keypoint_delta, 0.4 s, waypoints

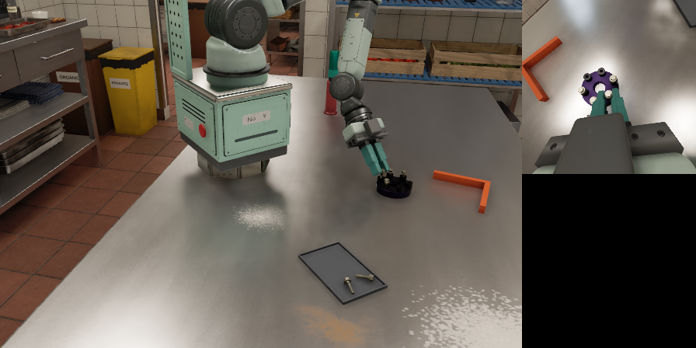R 289 511 1013, 32 70 -64, -90 0 -44, 13. Camera 1318, 0 46 89, 100 0 0

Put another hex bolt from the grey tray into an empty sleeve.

R499508500489500495512500506
